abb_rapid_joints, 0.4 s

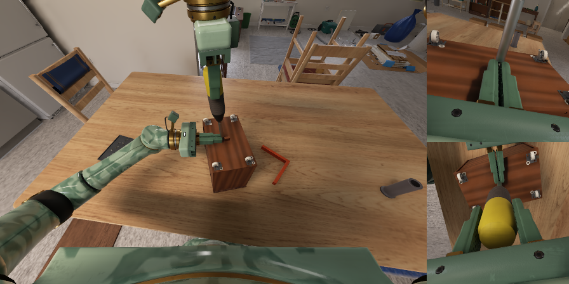R joints 126 10 -92 88 -105 120 -60, 436 0 382, 0 -5 -100, 99 14 -1, 37. L joints 38 34 -51 104 -69 45 -89, 438 -16 194, 5 -100 -3, -100 -5 0, 3. Torso joints 297. Base. Head 0 54. Camera 155 0 563, 59 0 -81, 0 -100 0
T_ROB_R: MoveAbsJ [125.9,9.5,-91.6,87.7,-105.3,120.1,-60.1], vmax, fine, tool0;
T_ROB_R: g_MoveTo 37.1;
T_ROB_L: MoveAbsJ [38.4,34.0,-50.5,103.9,-68.9,44.7,-88.8], vmax, fine, tool0;
T_ROB_L: g_MoveTo 2.6;
Set_torso [297.2];
Set_base [0.0,0.0,0.0];
Set_head [0.0,53.9];

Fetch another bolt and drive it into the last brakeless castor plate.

T_ROB_R: MoveAbsJ [126.1,9.3,-91.5,87.1,-104.9,120.5,-60.5], vmax, fine, tool0;
T_ROB_R: g_MoveTo 0.0;
T_ROB_L: MoveAbsJ [38.1,33.9,-50.3,103.8,-68.6,44.7,-89.1], vmax, fine, tool0;
T_ROB_L: g_MoveTo 4.2;
Set_base [-0.1,0.0,0.0];
Set_head [0.0,53.8];
